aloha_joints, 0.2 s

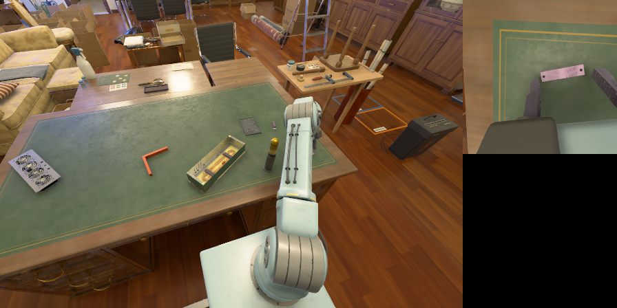R joints 28 74 -23 55 -26 84 101, 504 -441 804, -49 -13 -86, -27 96 1, 72. Torso joints 535. Base. Camera 14 161 1518, 62 -20 -76, -30 -95 0
[0.496, 1.293, -0.407, 0.953, -0.453, 1.473, 1.771, 1.00, 0.535, 0.000, 0.000, 0.000]

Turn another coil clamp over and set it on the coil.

[0.496, 1.295, -0.407, 0.951, -0.452, 1.473, 1.772, 1.00, 0.535, 0.000, 0.000, 0.000]
